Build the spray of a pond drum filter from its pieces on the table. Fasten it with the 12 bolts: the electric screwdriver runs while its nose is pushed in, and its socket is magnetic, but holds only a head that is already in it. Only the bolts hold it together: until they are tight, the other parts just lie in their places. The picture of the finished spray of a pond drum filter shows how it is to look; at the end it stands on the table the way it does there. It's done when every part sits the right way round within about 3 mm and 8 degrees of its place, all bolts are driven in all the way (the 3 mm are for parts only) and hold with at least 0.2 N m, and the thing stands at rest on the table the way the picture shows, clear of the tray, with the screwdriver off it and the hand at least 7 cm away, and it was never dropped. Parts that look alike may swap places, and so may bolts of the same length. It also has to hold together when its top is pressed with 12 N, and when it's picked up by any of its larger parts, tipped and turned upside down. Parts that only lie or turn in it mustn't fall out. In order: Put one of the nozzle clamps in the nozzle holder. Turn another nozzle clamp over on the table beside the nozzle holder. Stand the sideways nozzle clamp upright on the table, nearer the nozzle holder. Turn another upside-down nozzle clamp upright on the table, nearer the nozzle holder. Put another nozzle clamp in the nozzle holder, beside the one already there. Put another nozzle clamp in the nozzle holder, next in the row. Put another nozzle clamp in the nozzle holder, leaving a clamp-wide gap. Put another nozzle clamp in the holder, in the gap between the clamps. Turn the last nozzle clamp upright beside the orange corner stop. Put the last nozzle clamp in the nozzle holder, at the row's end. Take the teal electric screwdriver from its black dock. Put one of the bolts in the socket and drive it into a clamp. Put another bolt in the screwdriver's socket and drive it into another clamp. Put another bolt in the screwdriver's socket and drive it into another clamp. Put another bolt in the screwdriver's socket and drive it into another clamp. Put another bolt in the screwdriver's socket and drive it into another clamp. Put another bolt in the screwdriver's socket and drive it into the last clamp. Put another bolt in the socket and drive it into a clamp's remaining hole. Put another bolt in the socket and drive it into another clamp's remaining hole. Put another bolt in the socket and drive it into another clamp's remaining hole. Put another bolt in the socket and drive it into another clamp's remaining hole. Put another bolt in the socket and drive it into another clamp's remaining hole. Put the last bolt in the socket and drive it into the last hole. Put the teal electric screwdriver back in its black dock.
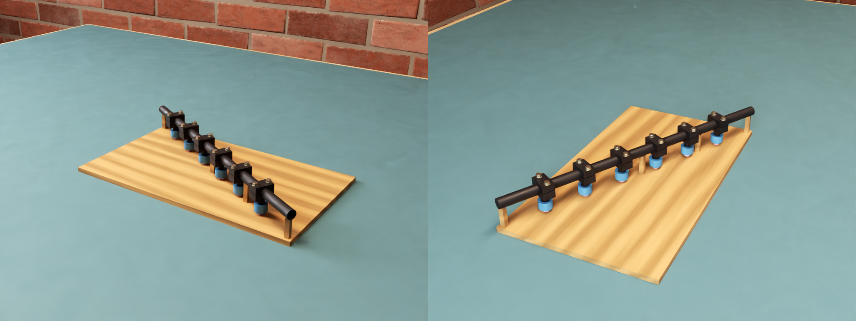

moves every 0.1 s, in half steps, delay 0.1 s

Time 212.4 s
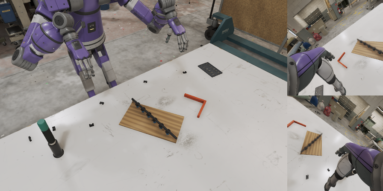C544 R435635443500600500560501420096t515488623i521606624m504606625r487607622e360631456 L544633494500600500439500580096t515512623i521394624m504394625r487393622e523636566

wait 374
R500508500 L500510500
R500530500503500503500e499522498 L500526500502500501500e505520503
R500562500506500505500e501546496 L500542500e513540500
R499586502511500507500e503568497 L500554500e516556497
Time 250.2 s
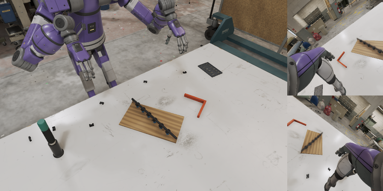C544 R435640443498600502560503420096t515488623i521606624m504606625r487607622e359633456 L544637494500600501439499580096t515512623i521394624m504394625r487393622e523637567

R497592503511500507500e502574499 L500552500e516560497
R497598503509500508500e500580500 L500558500e516564497
R497594505508500506500e499578496 L500556500e518564499
R495588506507500504500e498576492 L500554500e522562497
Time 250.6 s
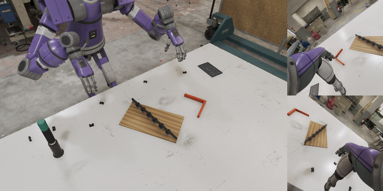C544 R434660444492599509560512421096t515488623i521606624m504606625r487607622e359648457 L544649494500600501439499580096t515512623i521394624m504394625r487393622e524649567

R495570504505500503500e498566486 L500544500498500499500e525554499
R497550503502500501500e500552481 L500532500e525542499
R499528502e502534480 L500518500e525526499
L500504500
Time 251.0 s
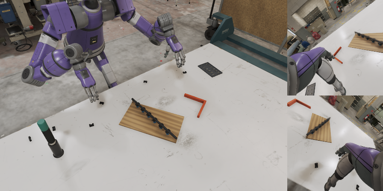C544 R433674445490599513559516421096t515488623i521606624m504606625r487607622e359660458 L544658493500600500439500580096t515512623i521394624m504394625r487393622e526659568

hold
hold
L500504500500500500500
hold
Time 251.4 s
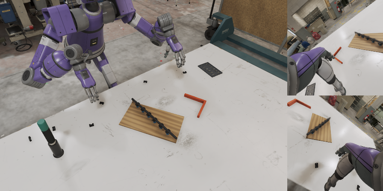C544 R433674445490599513560516421096t515488623i521606624m504606625r487607622e359662457 L544658493500600500439500580096t515512623i521394624m504394625r487393622e528660567

hold
hold
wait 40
B499497500
B496491500
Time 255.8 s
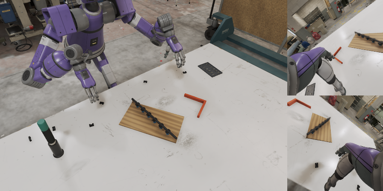C544 R433674445490599513559516421096t515488623i521606624m504606625r487607622e359662457 L544658493500600500439500580096t515512623i521394624m504394625r487393622e528660567

B492483500
B489476500
B487471500
B486468500
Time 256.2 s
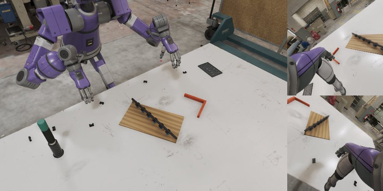C544 R425674443490599513559516421096t515488623i521606624m504606625r487607622e352662455 L535658492500600500439500580096t515512623i521394624m504394625r487393622e521660566

B485467500
B486469500
B488474500
B490479500
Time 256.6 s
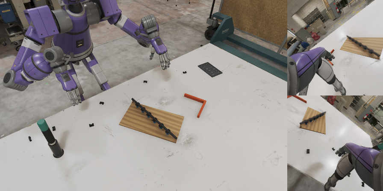C544 R410674440490599513559516421096t515488623i521606624m504606625r487607622e338662452 L521658488501600500439500580096t515512623i521394624m504394625r487393622e507660563

B494487500
B498494500
hold
L504502501
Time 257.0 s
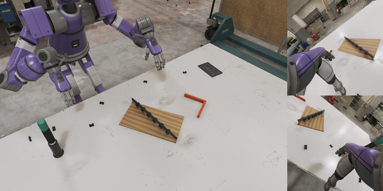C544 R405674439490599513560516421096t515488623i521606624m504606625r487607622e331662450 L515658487501600500439500580096t515512623i521394624m504394625r487393622e500660561

R500500500
hold
hold
hold
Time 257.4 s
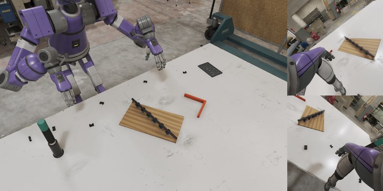C544 R405674439490599513559516421096t515488623i521606624m504606625r487607622e331662450 L516658487500600500439500580096t515512623i521394624m504394625r487393622e500660561

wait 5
Ri499500500m500493500r500499500
Ri497500500m500467494r500480501
Ri495500500m501445473r501448487
Ri495500500m502450457r502438457
Rm502474462r502460447
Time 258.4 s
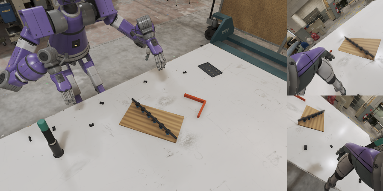C544 R405674439490599513559516421085t515488623i518605624m504570617r488580621e331662450 L516658487500600500439500580096t515512623i521394624m504394625r487393622e500660561

Rm501493479
Rm500498493r501499488
Rm500499495r500500495
Rm500500496r500500497
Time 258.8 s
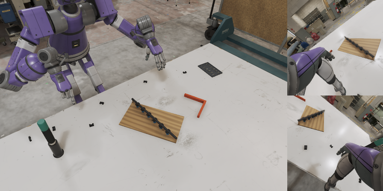C544 R405674439490599513559516421072t515488623i515605624m506544578r490540569e331662450 L516658487500600500439500580096t515512623i521394624m504394625r487393622e500660561

Ri500498501
R507498502500498500500t500506502i500488502
R516496505499494498500t500511501i500483499e509494489
R533492513499488498500t500511501i500487497e520484475
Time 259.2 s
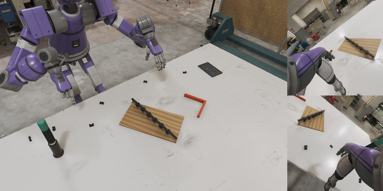C544 R406674439490599513560516422069t515489623i515601625m506544574r490540566e331662450 L516658487500600500439500580096t515512623i521394624m504394625r487393622e500660561

R552486520497482497500t500510499i500490489e533476463
R566480524496476495500t500509495i501489484e545470457
R578478528496470493500t500511489i501489487e555464454
R578486530496468493500t500512484i501490494e556476464
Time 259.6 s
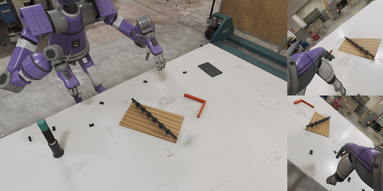C544 R416671442491599509569513429043t515504623i515581614m506544574r490540566e338657443 L516658487500600500439500580096t515512623i521394624m504394625r487393622e500660561

R571502528498468492500t500510487i500497499
R560526524498468492500t501511493i501496500
R545552518496470493500t500502500i501496498m500500499r500500499
R534574515496472493500t501510497i502487495m500500497r500500497
